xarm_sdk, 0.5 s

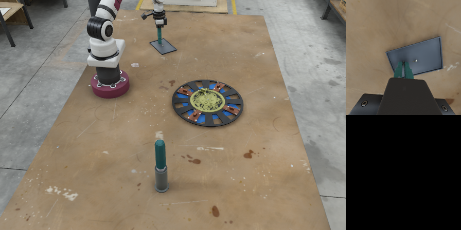R 172 417 778, 0 -1 -100, 26 -97 1, 6. Camera 385 -996 1563, -7 72 -69, 100 10 0
arm.set_servo_cartesian([171.5, 416.8, 778.2, 179.7, 0.0, 15.2])
arm.set_gripper_position(65)

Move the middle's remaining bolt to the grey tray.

arm.set_servo_cartesian([171.5, 416.8, 785.2, 179.7, 0.0, 15.4])
arm.set_gripper_position(119)
